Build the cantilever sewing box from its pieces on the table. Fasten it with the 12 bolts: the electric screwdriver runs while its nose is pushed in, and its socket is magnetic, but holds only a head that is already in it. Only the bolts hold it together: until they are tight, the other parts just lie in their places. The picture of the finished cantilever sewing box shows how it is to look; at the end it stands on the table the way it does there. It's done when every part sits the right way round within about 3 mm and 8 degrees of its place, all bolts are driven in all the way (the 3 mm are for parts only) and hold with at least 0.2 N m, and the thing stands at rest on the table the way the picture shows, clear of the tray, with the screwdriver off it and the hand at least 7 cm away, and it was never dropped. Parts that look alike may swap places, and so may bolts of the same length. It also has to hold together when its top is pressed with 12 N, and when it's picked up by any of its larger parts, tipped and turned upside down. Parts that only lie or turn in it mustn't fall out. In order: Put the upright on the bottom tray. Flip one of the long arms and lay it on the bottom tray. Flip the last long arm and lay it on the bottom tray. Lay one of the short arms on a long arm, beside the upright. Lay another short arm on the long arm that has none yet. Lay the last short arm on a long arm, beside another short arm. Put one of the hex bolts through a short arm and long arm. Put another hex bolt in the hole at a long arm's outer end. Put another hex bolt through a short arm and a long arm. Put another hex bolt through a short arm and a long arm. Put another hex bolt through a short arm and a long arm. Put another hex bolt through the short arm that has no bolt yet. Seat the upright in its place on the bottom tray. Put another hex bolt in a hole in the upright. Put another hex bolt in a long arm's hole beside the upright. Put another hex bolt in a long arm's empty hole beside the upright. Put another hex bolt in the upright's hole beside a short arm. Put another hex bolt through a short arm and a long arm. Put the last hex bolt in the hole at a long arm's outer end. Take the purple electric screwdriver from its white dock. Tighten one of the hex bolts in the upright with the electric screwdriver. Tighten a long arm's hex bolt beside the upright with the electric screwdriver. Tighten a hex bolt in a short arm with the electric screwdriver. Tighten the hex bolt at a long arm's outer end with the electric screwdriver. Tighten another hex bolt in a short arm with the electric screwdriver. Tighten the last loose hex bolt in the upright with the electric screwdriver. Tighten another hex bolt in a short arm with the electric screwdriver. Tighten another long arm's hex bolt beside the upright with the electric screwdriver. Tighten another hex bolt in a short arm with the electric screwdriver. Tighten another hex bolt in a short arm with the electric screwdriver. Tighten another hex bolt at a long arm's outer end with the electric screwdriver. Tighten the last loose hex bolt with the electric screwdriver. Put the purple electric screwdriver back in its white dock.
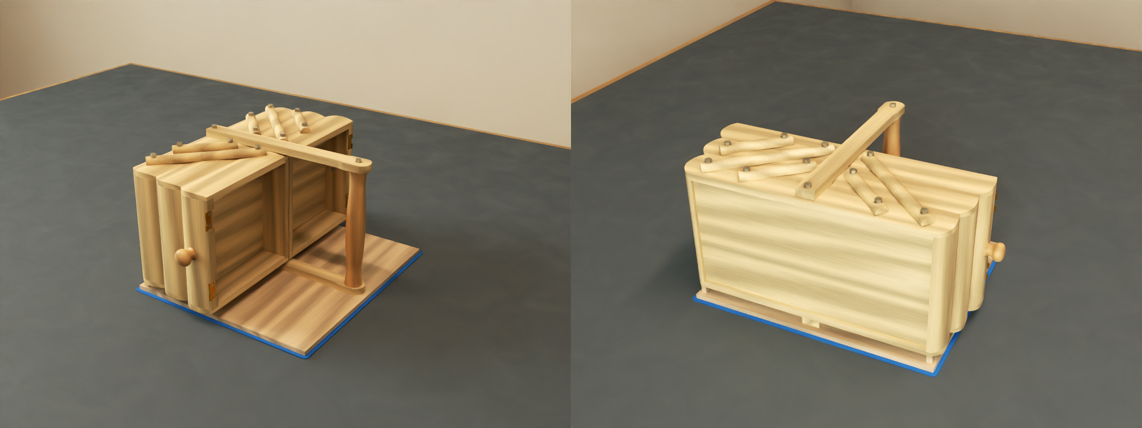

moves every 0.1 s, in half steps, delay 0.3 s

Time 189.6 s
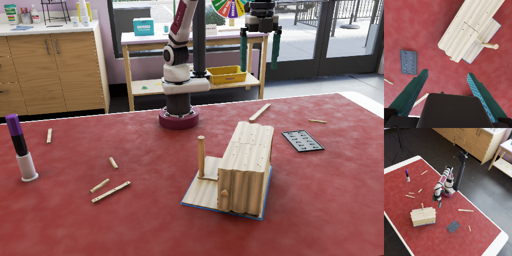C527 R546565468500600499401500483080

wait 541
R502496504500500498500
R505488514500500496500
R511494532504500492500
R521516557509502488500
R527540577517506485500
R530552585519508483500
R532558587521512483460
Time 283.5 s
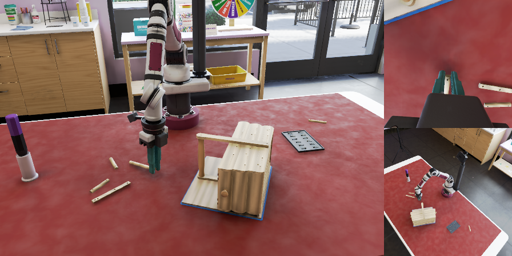C527 R467639454496600503435500424011

hold
hold
R500500500498500500508
hold
hold
hold
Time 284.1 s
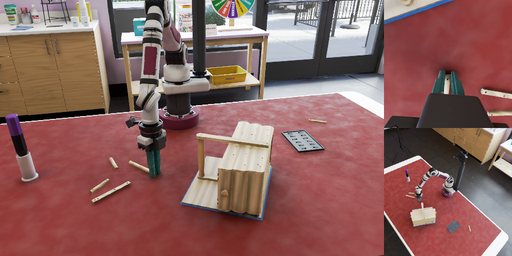C527 R467642454500600500435500424011

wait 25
R494498506
R481496515
R469496525
R461498534
R460500536
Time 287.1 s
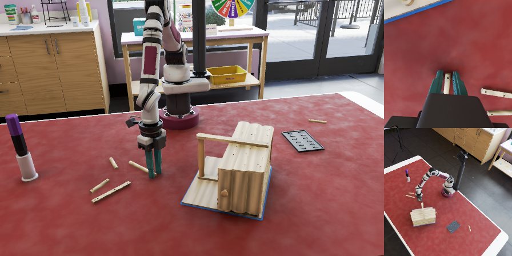C527 R466642454500600499435499424019

R463500532502500500500
R475502521
R488502509
R496504504
R500504500
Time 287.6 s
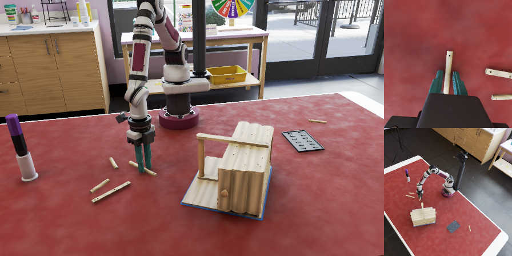C527 R457642462501600499435500424019

R500504500500500500481
hold
hold
hold
hold
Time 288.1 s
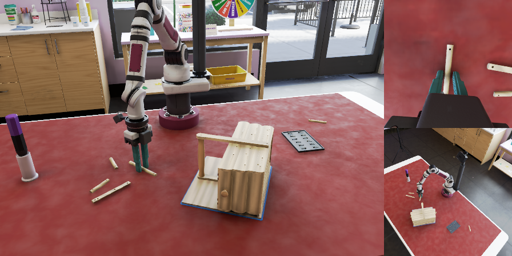C527 R455643463501600499435500424019

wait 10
R500498500
R500482500500498500500
R500460498498496500500
R506436500496492502500
R516420499494486502500
R534412497494478502500
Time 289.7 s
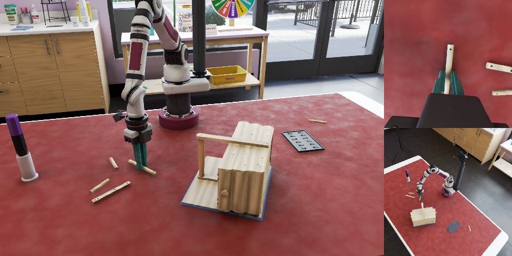C527 R455640463500600499435499424010

R554410490494472502500
R573422487496466502500
R587436484500462500500
R597448486502458498500
R603456485502456498500
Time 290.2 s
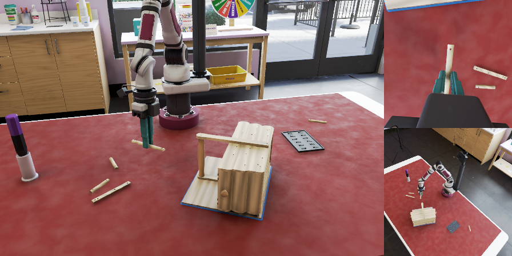C527 R464619462498600493450493414010

R605460483502456498500
R605460481502458498500
R605460481500458498500
R605464481500458496500
R605466481500460496500
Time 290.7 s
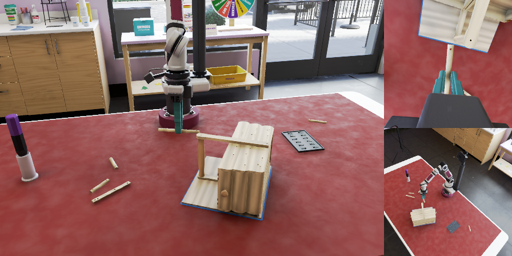C527 R489606458499600493485493401010

R607466483498462496500
R607466485498464498500
R607470483498464498500
R607486481500466498500
R605506481502468498500
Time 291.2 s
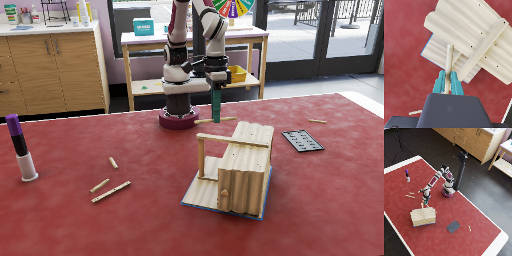C527 R515596454502600493521493402010

R579530487508476500500
R548546492510486502500
R522546495508492502500
R508536498504496502500
R502522498
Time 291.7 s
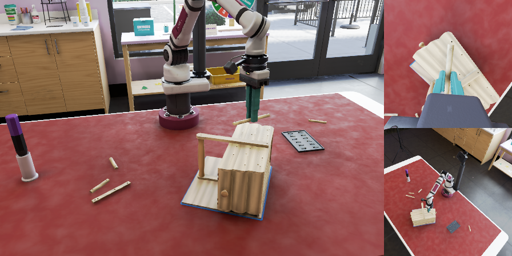C527 R539597450502600497545497411010

R500514500
R500510500
R500508500
hold
R500502498
